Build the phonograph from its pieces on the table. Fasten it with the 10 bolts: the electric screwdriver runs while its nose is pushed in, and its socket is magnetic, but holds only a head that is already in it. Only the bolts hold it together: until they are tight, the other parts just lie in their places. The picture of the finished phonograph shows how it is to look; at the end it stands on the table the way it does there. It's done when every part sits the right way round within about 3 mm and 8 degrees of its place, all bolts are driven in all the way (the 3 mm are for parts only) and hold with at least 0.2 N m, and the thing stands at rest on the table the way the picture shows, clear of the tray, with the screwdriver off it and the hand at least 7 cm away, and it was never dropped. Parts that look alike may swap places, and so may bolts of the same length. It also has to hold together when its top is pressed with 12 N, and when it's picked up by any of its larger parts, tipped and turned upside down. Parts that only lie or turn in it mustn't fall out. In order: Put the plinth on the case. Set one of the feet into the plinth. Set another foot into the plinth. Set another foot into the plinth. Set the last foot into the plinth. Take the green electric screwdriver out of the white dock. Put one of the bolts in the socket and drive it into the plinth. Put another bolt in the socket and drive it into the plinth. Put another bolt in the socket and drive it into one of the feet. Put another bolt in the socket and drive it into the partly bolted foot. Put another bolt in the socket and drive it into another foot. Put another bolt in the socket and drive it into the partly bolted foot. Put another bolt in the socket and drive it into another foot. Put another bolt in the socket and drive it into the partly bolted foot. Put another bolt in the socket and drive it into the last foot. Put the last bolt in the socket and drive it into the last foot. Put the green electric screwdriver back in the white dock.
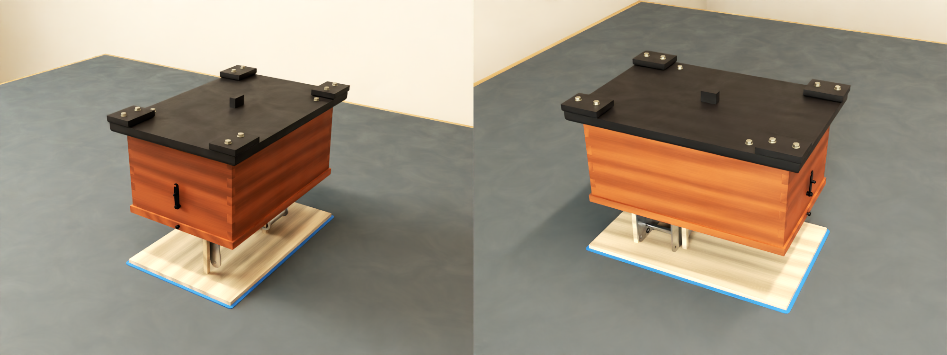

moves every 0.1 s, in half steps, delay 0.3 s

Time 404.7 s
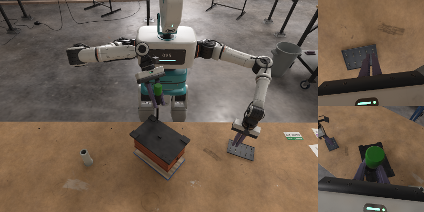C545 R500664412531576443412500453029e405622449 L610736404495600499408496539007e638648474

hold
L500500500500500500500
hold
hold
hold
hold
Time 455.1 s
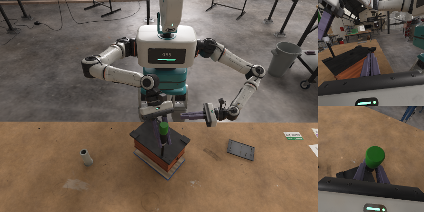C545 R506672363524576440407500463029e423629437 L527693420401511499499501600002e637666480

R500514500
hold
hold
R501514498
hold
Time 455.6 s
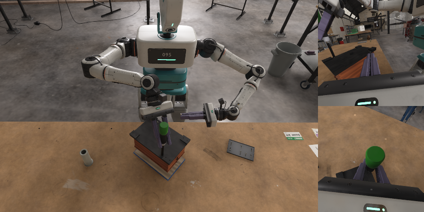C545 R506672363524576439407500463029e423629437 L527693420401511499499501600002e637666480

R501514498
hold
hold
hold
R500514500
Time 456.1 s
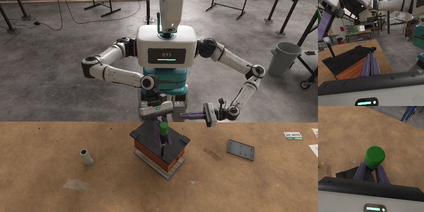C545 R506673363524576440407500463029e423629437 L527693420401511499499501600002e637666480

hold
R501514498
R501514498
hold
hold
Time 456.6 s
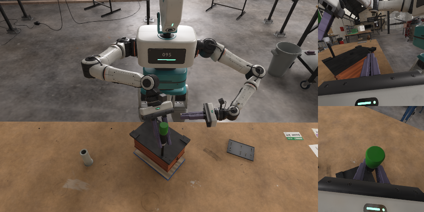C545 R506673363524576439407500463029e423629437 L527693420401511499499501600002e637666480

hold
hold
R501514498
hold
hold
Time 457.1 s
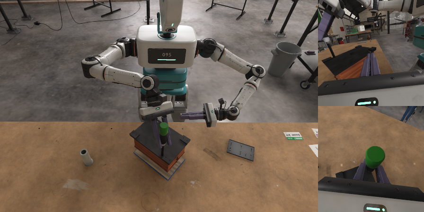C545 R506673363524576440407500463029e423629437 L527693420401511499499501600002e637666480

hold
R500516500
hold
hold
hold
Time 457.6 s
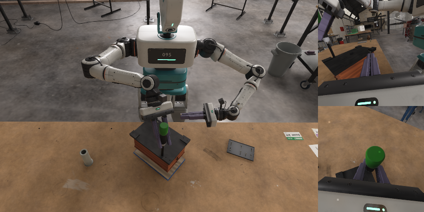C545 R506673363524576440407500463029e423630437 L527693420401511499499501600002e637666480

hold
hold
hold
hold
hold
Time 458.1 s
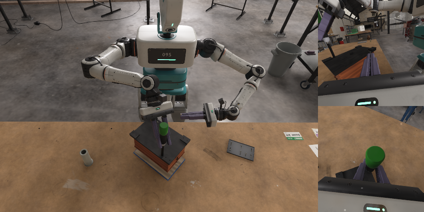C545 R506673363524576439407500463029e423630437 L527693420401511499499501600002e637666480

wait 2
R501514498
R501512498
R501508498
R501500498
R503490499
R502478501
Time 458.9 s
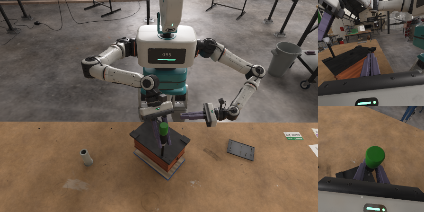C545 R506673363524576440407500463029e423630437 L527693420401511499499501600002e637666480

R506464508498498499500
R511452525498496499500
R518458542500492500500
R529462560502488501500
R535470572502486501500
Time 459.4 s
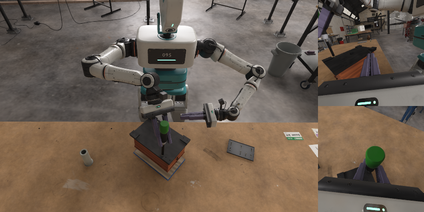C545 R506668363524576440407500463029e423627437 L528693420401511499499500600002e637666480

R541476581500484500500
R544480586500482500500
R546486591502482501500
R548490591502482501500
R546494591500484500500
